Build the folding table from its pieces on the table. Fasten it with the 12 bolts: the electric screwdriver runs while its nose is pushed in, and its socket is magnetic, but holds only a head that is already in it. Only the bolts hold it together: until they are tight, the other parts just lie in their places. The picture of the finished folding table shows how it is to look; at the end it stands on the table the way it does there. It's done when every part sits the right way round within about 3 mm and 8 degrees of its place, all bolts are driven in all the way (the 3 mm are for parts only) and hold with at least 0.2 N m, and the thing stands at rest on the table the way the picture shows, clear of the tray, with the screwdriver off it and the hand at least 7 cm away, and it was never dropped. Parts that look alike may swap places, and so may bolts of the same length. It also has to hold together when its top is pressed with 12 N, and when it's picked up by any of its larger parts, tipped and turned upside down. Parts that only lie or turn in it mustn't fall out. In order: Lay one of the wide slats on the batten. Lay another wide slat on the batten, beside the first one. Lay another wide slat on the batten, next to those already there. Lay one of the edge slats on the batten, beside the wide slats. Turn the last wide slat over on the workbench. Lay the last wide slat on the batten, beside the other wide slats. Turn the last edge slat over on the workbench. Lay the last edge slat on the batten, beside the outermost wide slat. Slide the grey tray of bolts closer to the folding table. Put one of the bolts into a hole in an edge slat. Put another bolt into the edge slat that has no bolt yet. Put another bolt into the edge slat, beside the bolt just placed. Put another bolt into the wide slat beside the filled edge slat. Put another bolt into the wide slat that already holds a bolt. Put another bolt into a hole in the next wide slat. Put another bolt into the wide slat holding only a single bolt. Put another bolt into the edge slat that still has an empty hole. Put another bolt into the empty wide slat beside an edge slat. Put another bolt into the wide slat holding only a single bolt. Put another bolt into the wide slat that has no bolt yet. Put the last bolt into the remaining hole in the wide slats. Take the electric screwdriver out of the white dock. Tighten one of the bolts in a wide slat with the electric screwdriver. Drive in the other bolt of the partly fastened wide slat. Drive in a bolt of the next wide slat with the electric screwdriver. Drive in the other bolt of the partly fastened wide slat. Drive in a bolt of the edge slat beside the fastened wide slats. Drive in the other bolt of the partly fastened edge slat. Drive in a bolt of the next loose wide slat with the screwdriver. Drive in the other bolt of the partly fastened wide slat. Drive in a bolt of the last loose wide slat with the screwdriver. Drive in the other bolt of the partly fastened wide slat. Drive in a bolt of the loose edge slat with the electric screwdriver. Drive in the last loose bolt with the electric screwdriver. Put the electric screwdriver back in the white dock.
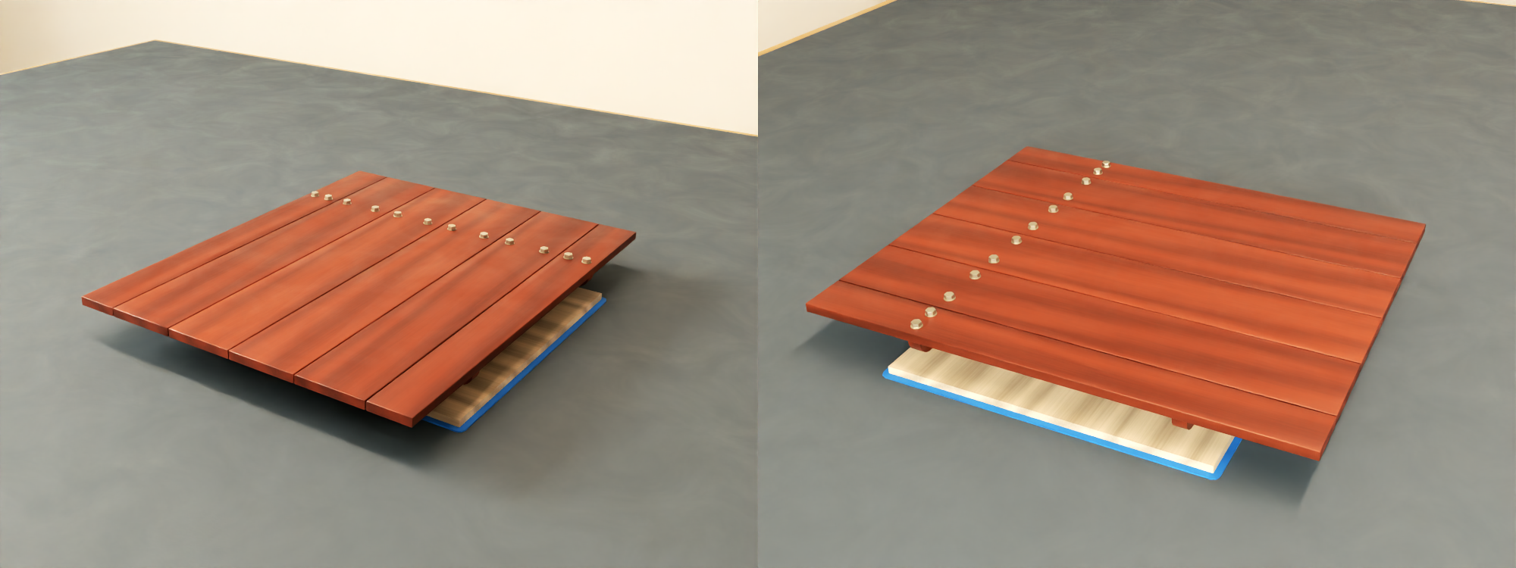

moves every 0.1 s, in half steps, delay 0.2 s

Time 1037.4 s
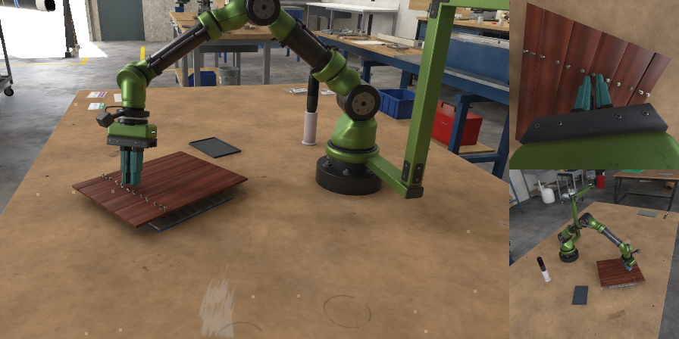C523 R429605465495597474402500522010e499513495

R500498503
hold
hold
hold
